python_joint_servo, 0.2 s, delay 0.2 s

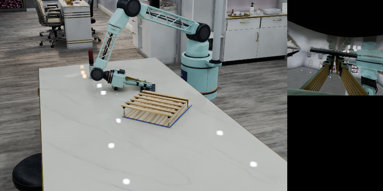R joints -18 65 89 30 98 13, 525 339 24, -94 21 -26, -22 -98 0, 6. Torso joints 8. Base. Camera 1115 2313 786, -25 -89 -38, -96 28 -1
arm.servo_j([-0.316, 1.131, 1.548, 0.523, 1.715, 0.232])
arm.gripper.move(0.006)
torso.move(0.008)
base.move(0.000, 0.000, 0.000)

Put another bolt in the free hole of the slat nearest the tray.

arm.servo_j([-0.318, 1.123, 1.554, 0.523, 1.704, 0.232])
arm.gripper.move(0.000)
